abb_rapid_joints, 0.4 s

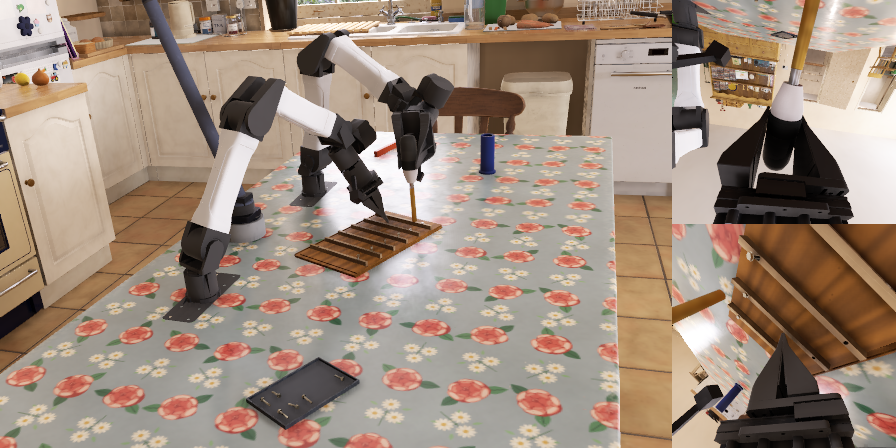R joints 66 33 90 35 110 -52, 328 86 792, 46 19 -87, -79 -36 -50, 0. L joints 15 6 117 -2 17 -33, 399 48 937, -1 -99 -15, 100 -2 6, 36. Camera 767 -1321 1389, -34 86 -38, 94 34 -7
T_ROB_R: MoveAbsJ [66.3,32.6,89.7,35.2,109.9,-52.0], vmax, fine, tool0;
T_ROB_R: g_MoveTo 0.0;
T_ROB_L: MoveAbsJ [15.0,6.4,116.7,-1.7,16.6,-33.5], vmax, fine, tool0;
T_ROB_L: g_MoveTo 36.2;

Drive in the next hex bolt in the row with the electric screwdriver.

T_ROB_L: MoveAbsJ [15.0,5.3,115.6,1.4,16.6,-33.6], vmax, fine, tool0;
T_ROB_L: g_MoveTo 33.6;
